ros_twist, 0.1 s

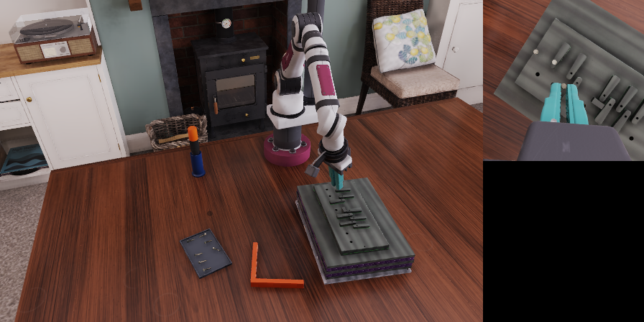R 378 8 908, -22 25 -94, 92 37 -12, 6. Camera 1127 -416 1604, -79 17 -59, 25 97 -5

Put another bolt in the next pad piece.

twist: {linear: {x: -0.006, y: 0.035, z: -0.054}, angular: {x: 0.22, y: -0.14, z: 0.03}}
gripper: {position: 0.000}
